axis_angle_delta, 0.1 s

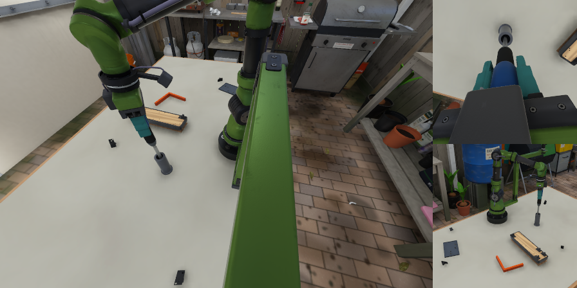R 260 192 253, 5 3 -100, 59 -81 1, 36. Camera -3 427 540, 14 -60 -78, -97 -23 0

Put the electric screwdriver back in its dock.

position: 0.0 -0.1 -3.2; gripper: 0.0
